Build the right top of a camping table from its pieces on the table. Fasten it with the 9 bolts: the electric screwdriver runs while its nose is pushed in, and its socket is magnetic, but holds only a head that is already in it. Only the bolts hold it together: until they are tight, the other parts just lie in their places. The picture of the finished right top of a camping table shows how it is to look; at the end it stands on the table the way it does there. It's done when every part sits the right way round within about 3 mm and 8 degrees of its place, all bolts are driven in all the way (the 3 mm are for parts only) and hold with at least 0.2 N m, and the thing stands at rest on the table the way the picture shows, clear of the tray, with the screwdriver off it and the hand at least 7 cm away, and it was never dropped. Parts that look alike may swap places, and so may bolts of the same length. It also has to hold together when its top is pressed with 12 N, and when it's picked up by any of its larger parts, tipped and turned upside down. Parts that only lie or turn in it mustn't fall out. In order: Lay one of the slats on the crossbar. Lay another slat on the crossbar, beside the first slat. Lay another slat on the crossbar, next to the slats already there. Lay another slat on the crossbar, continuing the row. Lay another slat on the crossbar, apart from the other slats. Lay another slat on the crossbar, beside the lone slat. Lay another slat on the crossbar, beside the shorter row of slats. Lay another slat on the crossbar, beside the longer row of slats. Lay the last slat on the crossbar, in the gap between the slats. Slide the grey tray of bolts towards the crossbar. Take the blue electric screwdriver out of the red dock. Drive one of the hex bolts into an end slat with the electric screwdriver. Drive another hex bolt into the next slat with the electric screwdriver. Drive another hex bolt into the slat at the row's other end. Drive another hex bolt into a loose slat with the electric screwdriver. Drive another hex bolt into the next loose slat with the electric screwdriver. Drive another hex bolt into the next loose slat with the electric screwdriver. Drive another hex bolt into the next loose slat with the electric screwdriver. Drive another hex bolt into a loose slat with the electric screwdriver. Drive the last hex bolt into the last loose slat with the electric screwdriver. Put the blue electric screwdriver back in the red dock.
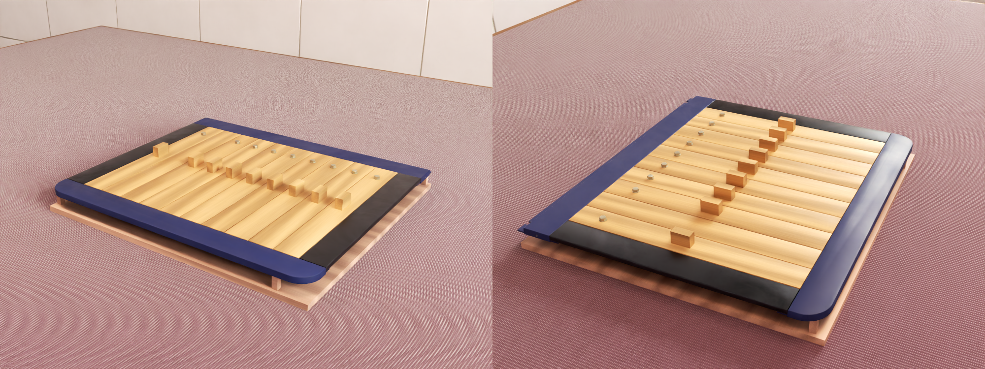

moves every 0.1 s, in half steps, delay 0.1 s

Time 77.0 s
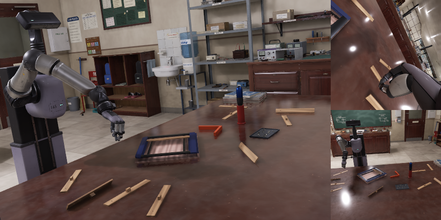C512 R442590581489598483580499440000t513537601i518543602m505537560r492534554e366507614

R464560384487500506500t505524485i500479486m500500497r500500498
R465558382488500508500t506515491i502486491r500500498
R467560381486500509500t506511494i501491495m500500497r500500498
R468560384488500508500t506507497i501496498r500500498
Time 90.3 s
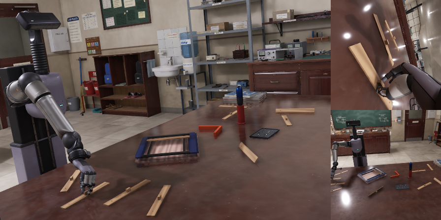C512 R414624547481594470580497441007t512526605i513553605m505537562r492534556e362528599

Rt500504500i500496500
Rt501500500i500496501
Ri501495500
Rt501505498i501497498
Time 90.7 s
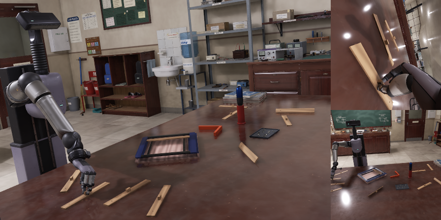C512 R414624547481594470580497441000t512531605i513549606m505537562r492534556e362528599

Rt501510497i501493496m500500498r500500498
Rt501514495i501491495m500500497
Ri502490496r500500497
Rt501511496m500500497
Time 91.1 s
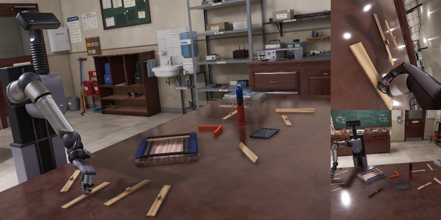C512 R414624547481594470580498441000t513532604i513548605m505537561r492534554e362528599

Rr500500498
Rm500500497r500500498
Rr500500498
Rm500500497r500500498
